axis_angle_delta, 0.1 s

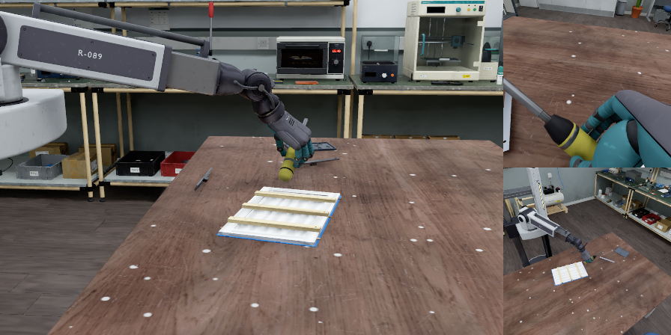R 631 371 834, -10 52 -85, 96 -17 -21, 29, tips 15 26 121, 21 69 123, 4 70 122, -12 69 120, -28 66 107. Base. Camera 653 -992 1165, -9 96 -26, 100 9 0

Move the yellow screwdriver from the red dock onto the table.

position: -1.6 1.5 -0.2; rotation: -0.55 -0.28 0.79 8.3; gripper: 1.4; thumb: 0.2 1.9 -0.6; index: 0.0 -1.4 -0.3; middle: 0.0 -0.5 -0.1; ring: 0.1 -0.4 -0.1; little: 0.0 0.1 0.0
base: 0.0 0.0 0.0
